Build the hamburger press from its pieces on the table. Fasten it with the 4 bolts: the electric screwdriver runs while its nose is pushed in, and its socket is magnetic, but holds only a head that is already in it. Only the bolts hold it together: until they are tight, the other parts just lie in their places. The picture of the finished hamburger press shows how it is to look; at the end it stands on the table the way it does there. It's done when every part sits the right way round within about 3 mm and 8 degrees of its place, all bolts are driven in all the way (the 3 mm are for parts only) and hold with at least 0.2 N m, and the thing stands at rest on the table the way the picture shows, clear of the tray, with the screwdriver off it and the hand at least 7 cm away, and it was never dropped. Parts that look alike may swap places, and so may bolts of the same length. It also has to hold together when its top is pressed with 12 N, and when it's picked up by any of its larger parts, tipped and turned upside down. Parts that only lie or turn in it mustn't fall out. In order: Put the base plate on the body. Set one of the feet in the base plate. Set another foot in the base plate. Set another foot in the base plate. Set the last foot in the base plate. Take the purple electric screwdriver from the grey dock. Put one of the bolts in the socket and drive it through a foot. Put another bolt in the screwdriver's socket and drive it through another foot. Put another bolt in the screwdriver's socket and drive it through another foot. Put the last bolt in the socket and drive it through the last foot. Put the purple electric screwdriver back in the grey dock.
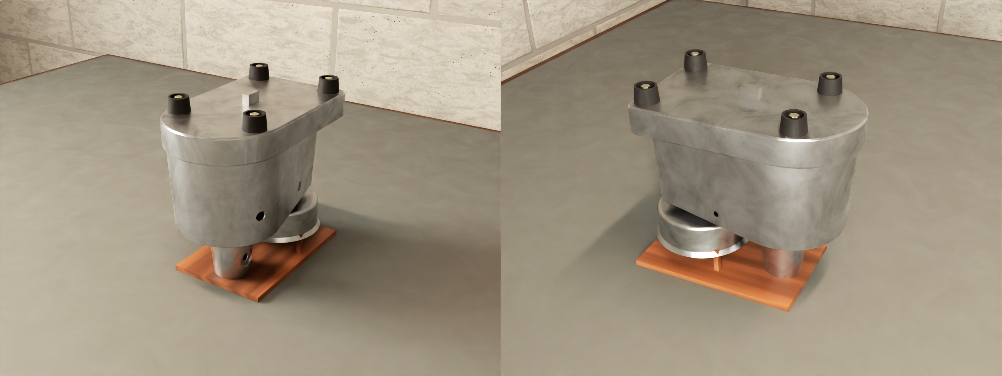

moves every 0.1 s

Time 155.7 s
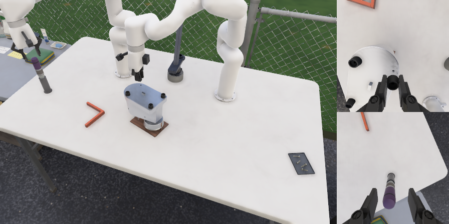C545 R323686535511599488425500434058e414614583 L465693501500600500533500594022e565615532

R487505523 L500500500
R491506518
R494505512499500500500
R497504507
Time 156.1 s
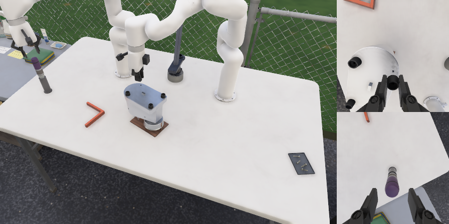C545 R319688542511599487425500434058e413614583 L465693501500600501534500594022e566615532

R499503504
hold
R500500499
hold
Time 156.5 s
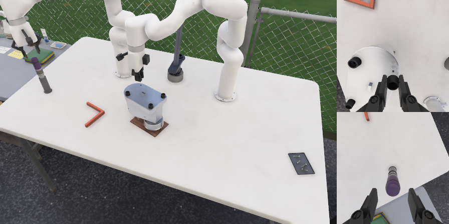C545 R319689543511599487425499434058e413614583 L465693501500600501534500594022e566615532

hold
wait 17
L500502500
L501505500
L502508500
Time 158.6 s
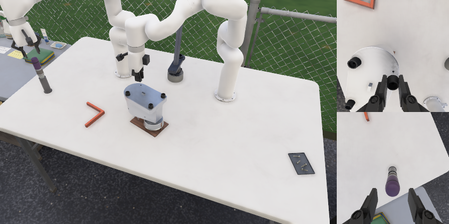C545 R319689543510599487425499434058e413614583 L465694501500600501534500594022e565615532

L502510500
L502511500
L501511500
L501509500
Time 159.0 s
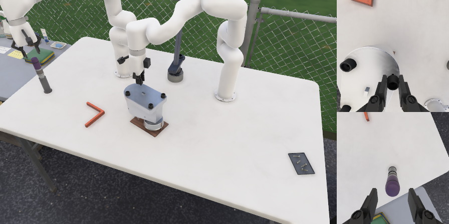C545 R319689543510599487425499434058e413614583 L466699501500600501533500594022e565615532

L500507500
L500506500
L500505501
L500504501
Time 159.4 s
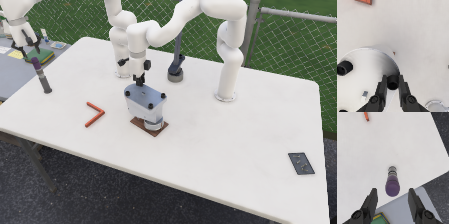C545 R319689543510599487425499434058e413614583 L466701501500600501533500594022e565615531

L500502500500500500514
L500502500
hold
L500500500500500500494
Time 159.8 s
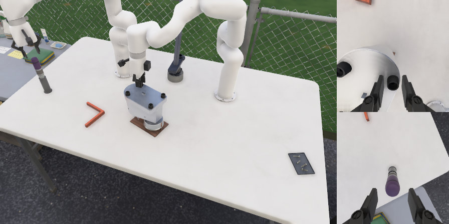C545 R319689543510599487425499434058e413614583 L466702501500600501533500594036e565615531

hold
hold
hold
hold
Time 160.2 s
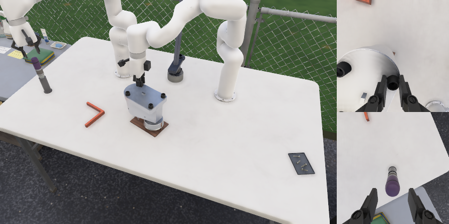C545 R319689543510599487425499434058e413614583 L466702501500600501533500594024e565615531

hold
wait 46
L500500500500500500508
hold
hold
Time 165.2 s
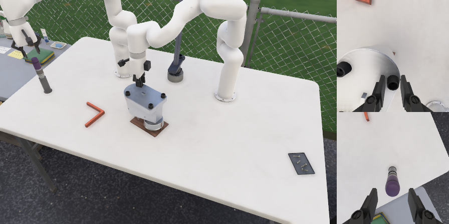C545 R319689543510599487425499434058e413614583 L466702501500600501533500594033e565615531

hold
L500498500
L500494500
L501488499500499500523
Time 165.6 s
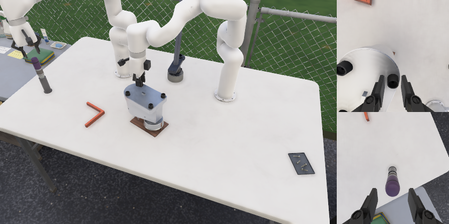C545 R319689543510599487425499434058e413614583 L466700501500600500533500594034e565615531

L502485497500497500500
L504484492500494500500
L509484482500490500500
L514484472500487500500
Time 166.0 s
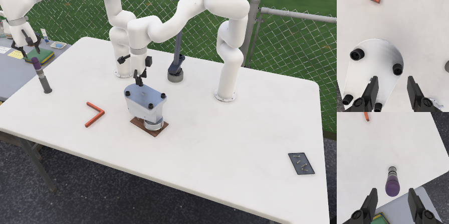C545 R319689543510599487425499434058e413614583 L468694496499600500523500597055e567614532

L522486463500485500500
L525488459500486500500
L529489456500486500500
L531492457501486499500
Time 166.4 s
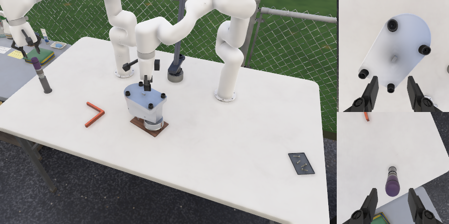C545 R319689543511599487425499434058e413614583 L479689480499600500503500600055e571614531

L533491457500486500500
L534492457500486500500
L536494459500486500500
L537495461500486499500
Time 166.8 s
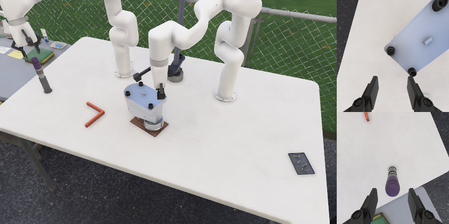C545 R319689543510599487425499434058e413614583 L494686462499600500483499598055e575613530

L538495462500487499500
L539496463500487500500
L542497465500487500500
L541498469500487500500
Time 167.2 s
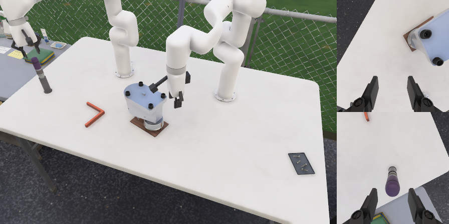C545 R319689543510599487425499434058e413614583 L510684447499600501464499593055e578613529

L542500471500487500500
L543499470499486500500
L545500472500486499500
L546501474500487499500
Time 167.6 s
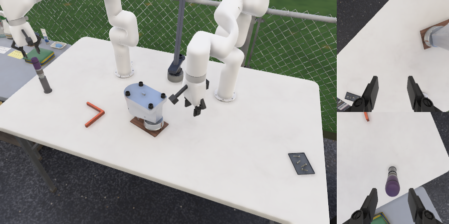C545 R319689543510599487425499434058e413614583 L528684436500600501447499585055e580613529

L549501474500487500500
L549502476500487500500
L549502478500487500500
L551503480500486500500
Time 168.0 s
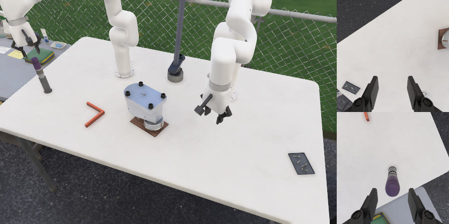C545 R319689543510599487425499434058e413614583 L549685426499600501432499573055e581613527

L552503481499486500500
L552506483500487500500
L554508485500487500500
L553507487500487500500
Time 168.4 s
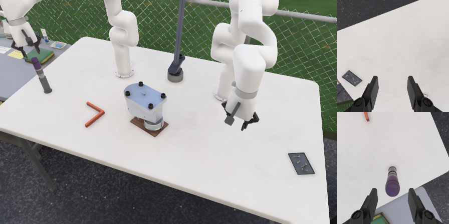C545 R319689543510599487425499434058e413614583 L571687419499600500419499558055e582613525

L552507489500487499500
L552507492500487499500
L553507494499487500500
L555509496499486500500e498502491
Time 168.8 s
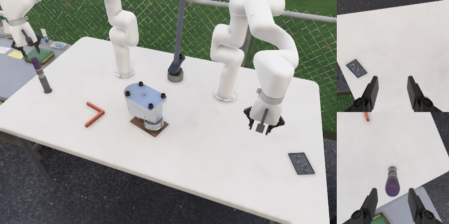C545 R319689543510599487425499434058e413614583 L593691416499600500409499542055e583614522

L554512497500487500500
L555513499500487500500
L553513503500487500500
L553515505499486500500
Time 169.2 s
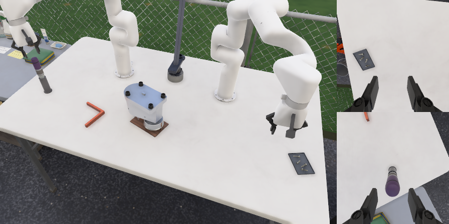C545 R319689543510599487425499434058e413614583 L615696417499600500403499524055e581615516

L549517505499487499500
L551520506500487499500
L550522507500487500500
L547524509500487500500
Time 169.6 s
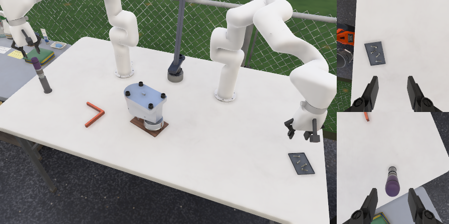C545 R319689543510599487425499434058e413614583 L636705419499600500400499505055e581618508

L542525510499487500500
L534525509499489500500
L527526508500490500500
L520525505500492499500
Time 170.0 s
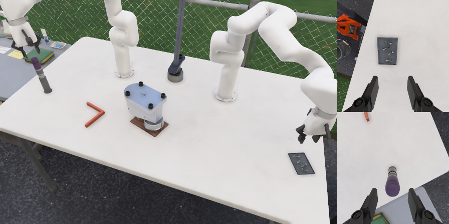C545 R319689543511599487425499434058e413614583 L649715423499600500401499489055e583622500

L513523503500493499500
L508520503500494500500
L504514501499496500500
L501508500
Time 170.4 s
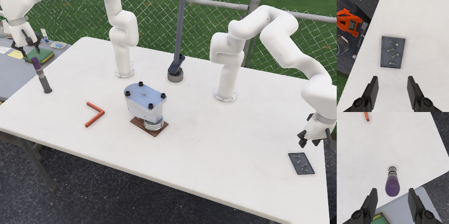C545 R319689543511599487425499434058e413614583 L652722424499600500402499482055e583625496

L500505500
hold
L500500500
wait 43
L500500500500500500485
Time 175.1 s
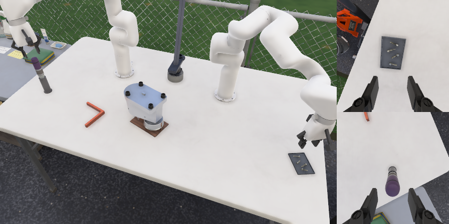C545 R319689543510599487425499434058e413614583 L652723424500600499402499482055e583625496

L500499500501502500500
L500498500501506500500
L500497498502512500500
L501498496503518500500
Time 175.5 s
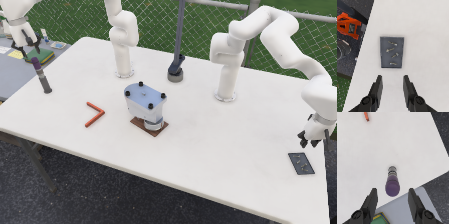C545 R319689543510599487425499434058e413614583 L652722423500600502400500494040e584625495

L501499493504525500500
L502502493504531500500
L503503491504534499500
L503506491505534498500
